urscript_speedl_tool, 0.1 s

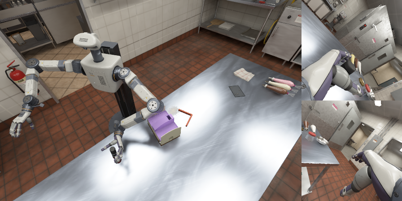R -930 847 508, -5 82 -57, -7 -57 -82, 96, tips 15 -12 123, 21 106 124, 4 106 125, -13 107 121, -28 104 102. L -321 895 349, -59 -7 -81, -81 0 59, 96, tips 15 13 123, 21 -106 124, 4 -106 125, -13 -106 122, -27 -101 104. Base. Camera 1075, -5 75 66, 100 7 0

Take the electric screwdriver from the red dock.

speedl(in_tool([0.000, 0.000, 0.000, 0.00, 0.00, 0.00]), a=5) # right
rq_move(0) # right
set_thumb([0.000, 0.000, 0.000]) # right
set_index([0.000, 0.000, 0.000]) # right
set_middle([0.000, 0.000, 0.000]) # right
set_ring([0.000, 0.000, 0.000]) # right
set_little([0.000, 0.000, 0.000]) # right
speedl(in_tool([-0.001, 0.002, 0.078, 0.00, 0.00, 0.00]), a=5) # left
rq_move(0) # left
set_thumb([0.000, 0.000, 0.000]) # left
set_index([0.000, 0.000, 0.000]) # left
set_middle([0.000, 0.000, 0.000]) # left
set_ring([0.000, 0.000, 0.000]) # left
set_little([0.000, 0.000, 0.000]) # left
set_base([0.000, 0.000, 0.00])
